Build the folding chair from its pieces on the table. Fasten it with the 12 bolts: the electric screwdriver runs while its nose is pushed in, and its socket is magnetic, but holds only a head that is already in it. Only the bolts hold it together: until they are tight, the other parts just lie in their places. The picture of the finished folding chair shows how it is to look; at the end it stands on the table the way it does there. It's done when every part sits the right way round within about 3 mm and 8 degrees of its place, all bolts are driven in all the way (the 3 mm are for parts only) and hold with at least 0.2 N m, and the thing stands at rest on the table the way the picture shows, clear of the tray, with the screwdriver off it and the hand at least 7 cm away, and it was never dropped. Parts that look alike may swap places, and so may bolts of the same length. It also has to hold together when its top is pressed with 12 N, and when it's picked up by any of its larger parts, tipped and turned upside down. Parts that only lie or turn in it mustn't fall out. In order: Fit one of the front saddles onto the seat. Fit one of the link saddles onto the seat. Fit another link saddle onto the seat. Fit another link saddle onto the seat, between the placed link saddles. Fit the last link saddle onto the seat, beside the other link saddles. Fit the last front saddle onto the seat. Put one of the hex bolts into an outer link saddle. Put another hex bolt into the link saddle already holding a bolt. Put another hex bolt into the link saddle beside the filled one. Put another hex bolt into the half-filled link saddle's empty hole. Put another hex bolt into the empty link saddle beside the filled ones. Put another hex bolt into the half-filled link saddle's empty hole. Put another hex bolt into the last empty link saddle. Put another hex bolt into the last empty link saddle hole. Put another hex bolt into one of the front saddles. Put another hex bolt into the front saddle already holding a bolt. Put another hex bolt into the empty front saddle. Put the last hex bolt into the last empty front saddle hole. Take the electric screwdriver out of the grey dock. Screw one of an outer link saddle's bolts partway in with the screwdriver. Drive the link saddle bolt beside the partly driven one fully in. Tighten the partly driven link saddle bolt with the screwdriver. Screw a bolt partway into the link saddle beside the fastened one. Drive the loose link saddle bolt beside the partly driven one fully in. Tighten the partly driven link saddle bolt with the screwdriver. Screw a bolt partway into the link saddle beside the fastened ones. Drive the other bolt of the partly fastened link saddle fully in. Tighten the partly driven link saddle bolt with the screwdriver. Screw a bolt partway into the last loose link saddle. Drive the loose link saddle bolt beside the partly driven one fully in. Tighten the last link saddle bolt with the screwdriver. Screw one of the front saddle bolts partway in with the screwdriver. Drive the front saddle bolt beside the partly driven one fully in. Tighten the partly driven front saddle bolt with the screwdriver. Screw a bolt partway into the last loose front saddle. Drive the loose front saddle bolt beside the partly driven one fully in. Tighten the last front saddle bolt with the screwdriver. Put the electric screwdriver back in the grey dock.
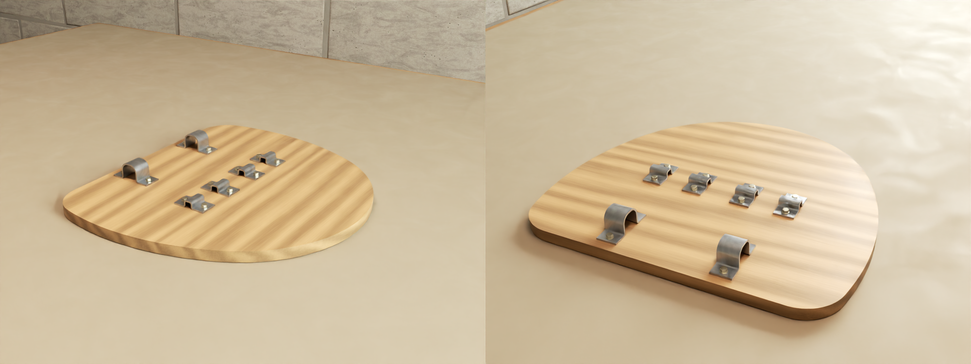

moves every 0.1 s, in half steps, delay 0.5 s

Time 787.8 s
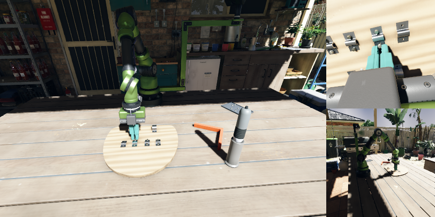C527 R468599375500600494400499497006e462487433

hold
R501502498
R503502500
hold
R502500501
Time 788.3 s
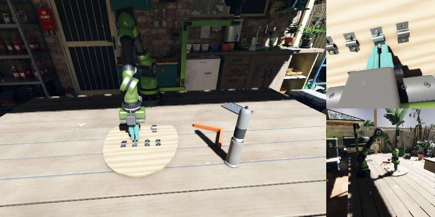C527 R468599375500600494400499497006e462487433

hold
R500500503
R499502502
R497504500
hold
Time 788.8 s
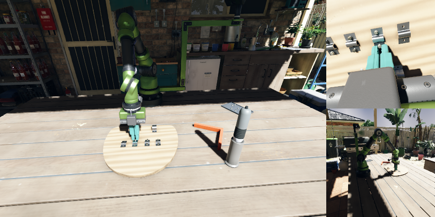C527 R469600375500600494400499496006e462487433

R498502499
R500502497
R500502497
R501504498
R503504500
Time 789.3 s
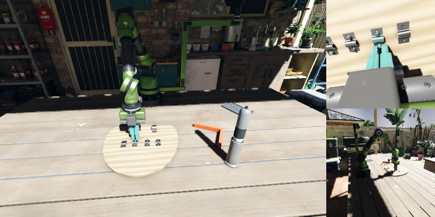C527 R468600375500600494400499496006e462487432

hold
R503504503
R502502501
hold
hold
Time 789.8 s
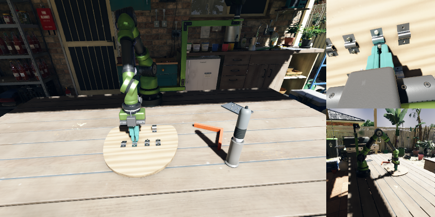C527 R468600374499600494400499497006e462488432

hold
hold
hold
hold
Re538494496
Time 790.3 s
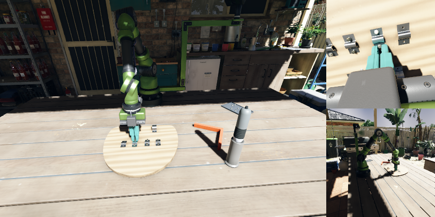C527 R468600374499600494400499497006e462488432

R502502501501500498520
R500500503
hold
R500500503500500500500
hold
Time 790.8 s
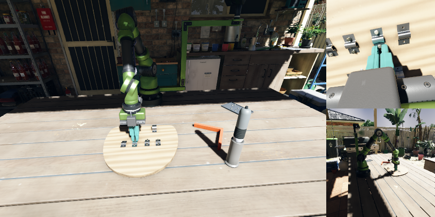C527 R468600374499600494400499497006e465487432

hold
hold
hold
hold
hold
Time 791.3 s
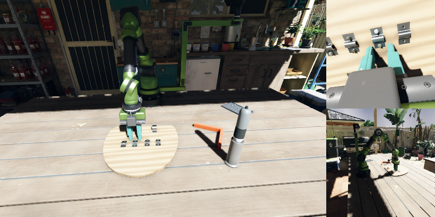C527 R468601375500600494400500497026e467487432

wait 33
R500496500
R500488500
R503478500
R506474502
R517472507500502500500
R535476518500504500504
R558484527500506500500
R573490535501508498500
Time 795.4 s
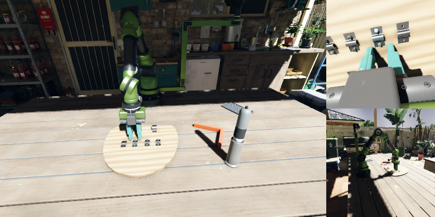C527 R469598375500600494400500497026e467486433

R583494541503510500500
R589496544503512500500
R592498547501512498500
R594500548501512498500
R597500548500510500500
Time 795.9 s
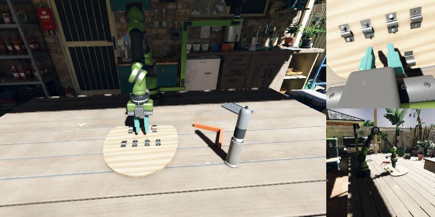C527 R480593380500600494400500501028e473482439

R597500548500510500500
R595502546503512500500
R592502547503512500500
R592502547501510498500
R592502547501510498500
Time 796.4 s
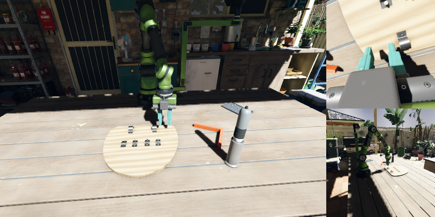C527 R505592393499600495401500511030e482479445

R594500545501512498500
R594498545501512498500
R595498546501512498500
R594498548501510498500
R592500547501510498500
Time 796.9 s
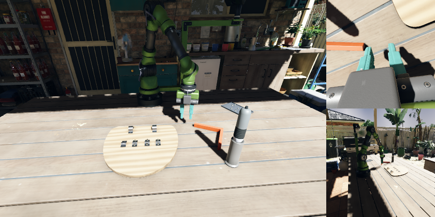C527 R533593407499600497403500523030e492480446

R592500547501510498500
R595500546501512498500
R595500546501512498500
R596504545501510498500
R598504546501510498500
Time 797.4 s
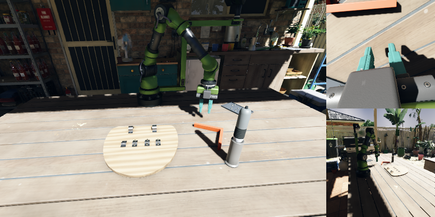C527 R555592418499600498405500532030e504483447

R597504548501510498500e557540502
R594502548501510498500e552546492
R592504547501512498500e550554485
R585508540500510497500e549558484
R570514532500508497500e542556486
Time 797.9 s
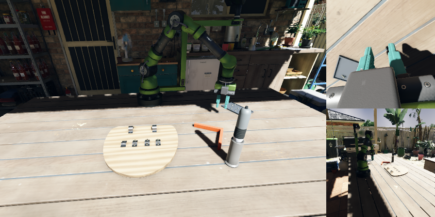C527 R581593431500600499409500541030e520491449

R551520524501506498500e533550487
R532526515
R516524506498502499500e514524493
R506518502
R500512500
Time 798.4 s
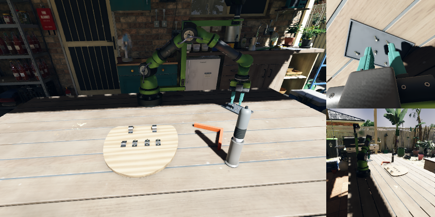C527 R605595443500600500414500550030e533506446

hold
hold
hold
hold
hold
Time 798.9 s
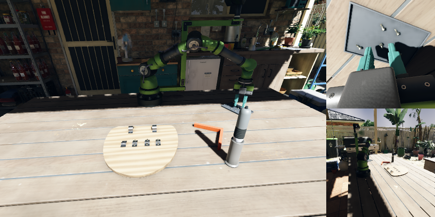C527 R609600444501600499414501552030e537512445

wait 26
R500500500500498500493
R500502500500496500500
R499502502502492501500
R500504503502488501500
R500504503500488500493
R500508503500492500500
R499508502500496500496
R500510500
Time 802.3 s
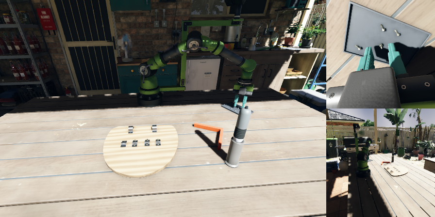C527 R608600444501600500413501550023e537512444

R500510500
R500510500
R500508500
R500506500
R500504500
